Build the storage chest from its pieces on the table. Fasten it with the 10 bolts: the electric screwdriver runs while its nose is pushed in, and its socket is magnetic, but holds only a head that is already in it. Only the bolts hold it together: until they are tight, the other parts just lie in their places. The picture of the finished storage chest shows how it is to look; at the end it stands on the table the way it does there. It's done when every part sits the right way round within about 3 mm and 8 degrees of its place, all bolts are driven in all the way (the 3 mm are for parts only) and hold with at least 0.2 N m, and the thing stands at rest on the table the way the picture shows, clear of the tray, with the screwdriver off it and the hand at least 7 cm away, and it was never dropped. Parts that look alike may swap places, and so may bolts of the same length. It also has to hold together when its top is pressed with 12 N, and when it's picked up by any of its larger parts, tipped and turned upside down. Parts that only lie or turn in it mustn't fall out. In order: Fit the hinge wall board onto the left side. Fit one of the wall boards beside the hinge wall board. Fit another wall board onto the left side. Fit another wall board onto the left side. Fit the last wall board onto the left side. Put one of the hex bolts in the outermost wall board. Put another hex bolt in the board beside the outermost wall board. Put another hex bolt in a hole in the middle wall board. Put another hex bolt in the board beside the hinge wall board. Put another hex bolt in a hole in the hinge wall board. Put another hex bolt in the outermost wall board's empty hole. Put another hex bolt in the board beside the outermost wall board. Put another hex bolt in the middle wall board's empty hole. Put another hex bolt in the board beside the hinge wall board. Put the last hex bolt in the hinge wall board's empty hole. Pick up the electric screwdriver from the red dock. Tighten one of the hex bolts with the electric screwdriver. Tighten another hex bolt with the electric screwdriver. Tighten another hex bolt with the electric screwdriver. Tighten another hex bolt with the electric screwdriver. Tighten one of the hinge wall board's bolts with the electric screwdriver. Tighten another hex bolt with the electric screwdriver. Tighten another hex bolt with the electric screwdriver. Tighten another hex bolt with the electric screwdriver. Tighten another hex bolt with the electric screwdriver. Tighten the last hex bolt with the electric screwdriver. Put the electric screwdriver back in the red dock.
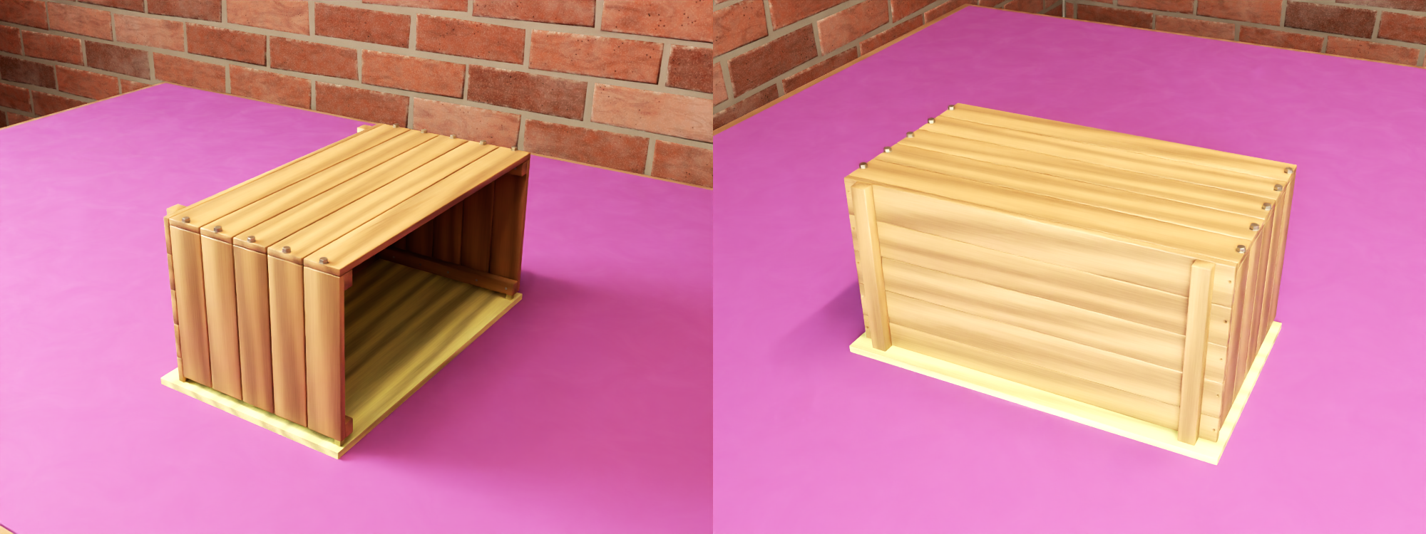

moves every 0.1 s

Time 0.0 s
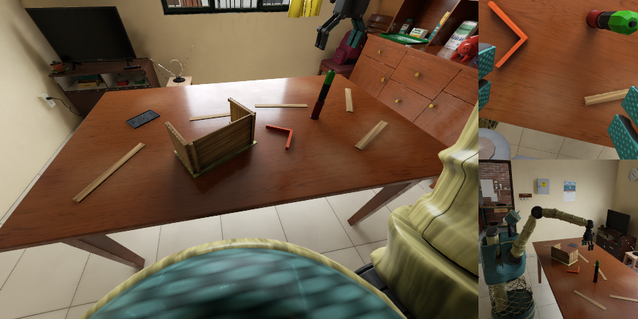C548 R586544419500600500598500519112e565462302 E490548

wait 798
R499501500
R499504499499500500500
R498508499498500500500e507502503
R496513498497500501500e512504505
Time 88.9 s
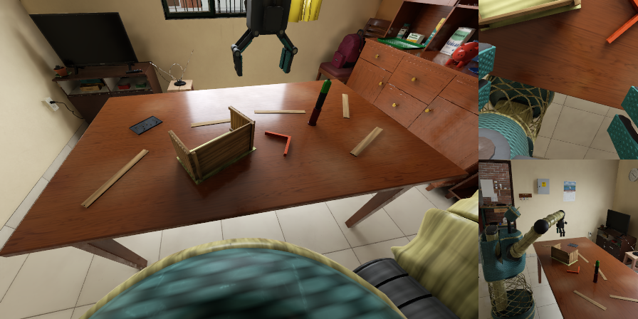C548 R516544363499600500598501518112e623488309 E490548

R499470500e500470501
R499468499e501466501
R500466499e502462502
R500464499e503458504
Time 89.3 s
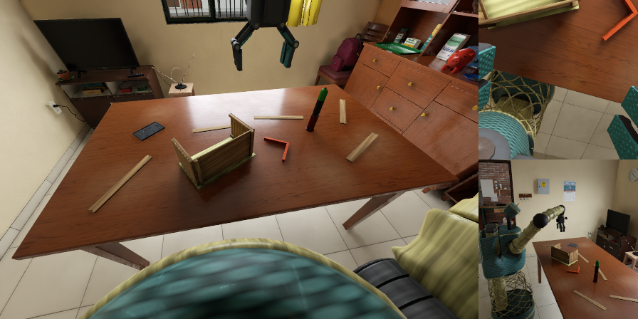C548 R516541363499600500598501518112e622485307 E490548

R500462500e504455507
R499461500e506450510
R499461499e507446512
R499461499e509442514
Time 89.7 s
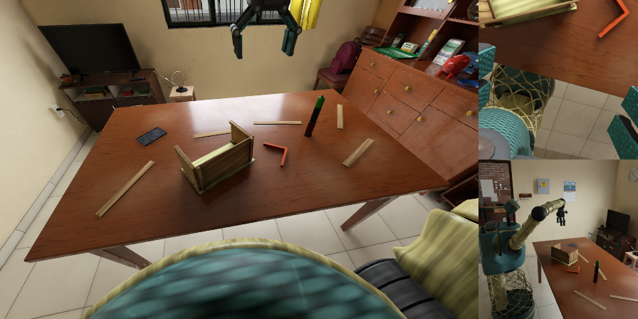C548 R516533363500600500598500518112e621483305 E490548

R500461500e512439517
R501462500e514436520
R500464500e515433522
R500465500e517430524
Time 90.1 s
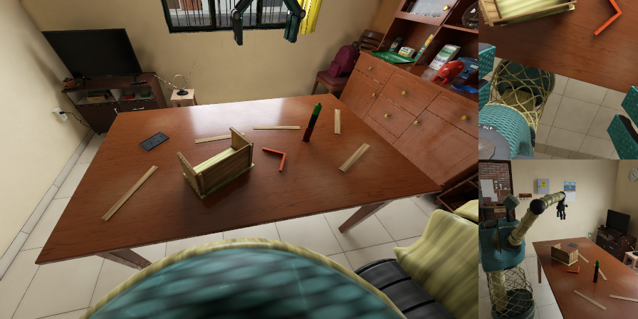C548 R516527363500600500598500518112e619481303 E490548

R500467499e519429526
R500468499e520428528
R500472499e522429530
R500475500e523430531
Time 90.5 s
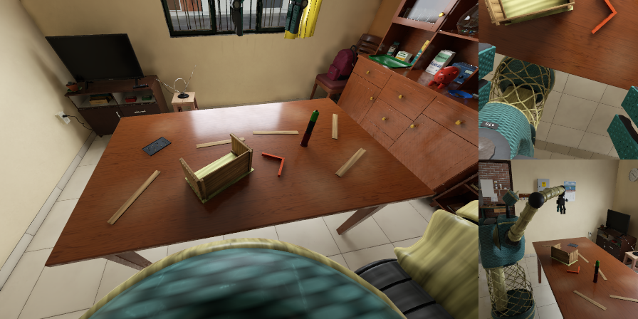C548 R516523363500600500598500518112e618479301 E490548

R500477500e523431531
R500480499e523433531
R500484499e523438531
R500488500e523443531
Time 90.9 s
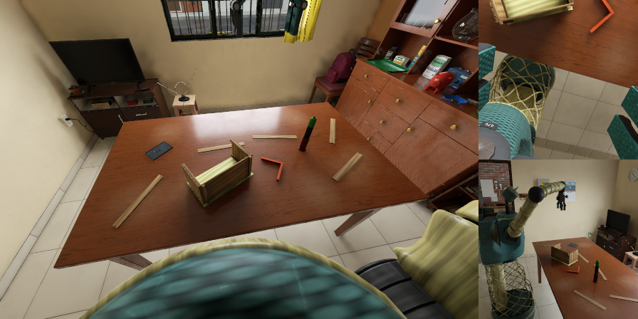C548 R516524363500600500598500518112e618478302 E490548

R500492500e522449529
R500496500e521456527
R500498499e518463525
Re516470522
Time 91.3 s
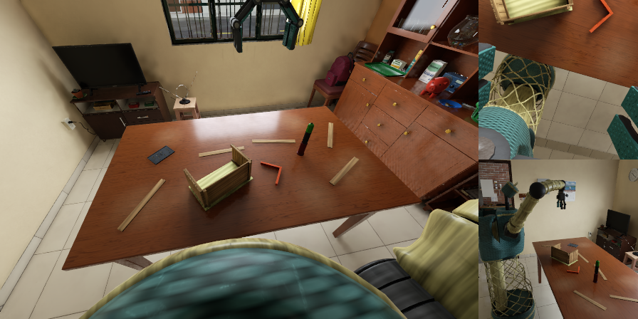C548 R516532363500600500598500518112e620483304 E490548

Re514475519
Re511481515
Re508486511
hold
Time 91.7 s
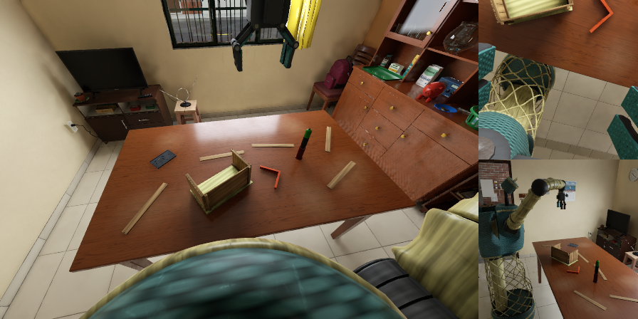C548 R516542363500600500598500518112e623487308 E490548

hold
hold
R500498500 B500500497
R503499499 B500500491
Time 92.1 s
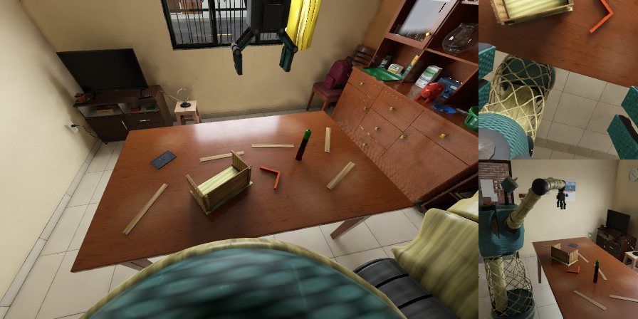C548 R516543363499600500598501518112e623488309 E490548

R509499499500502500500 B500500484
R515499498500503500500 B500500476
R518499497500503500500 B500500468
R519499497500503500500 B500500460
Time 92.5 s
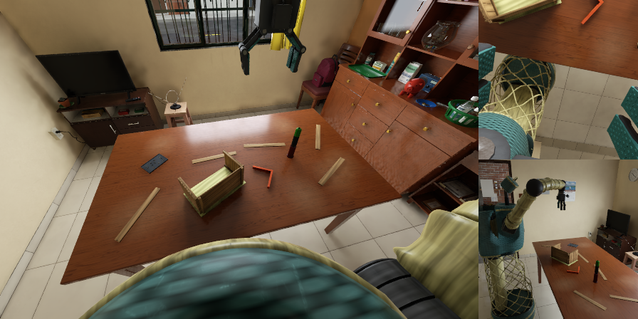C548 R521543363499600500599501515112e628489306 E490548

R518499497500503500500e515508493 B500500453
R517499496500504500500 B500500446
R516499496500504500500 B500500440
R515499496500503500500 B500500435
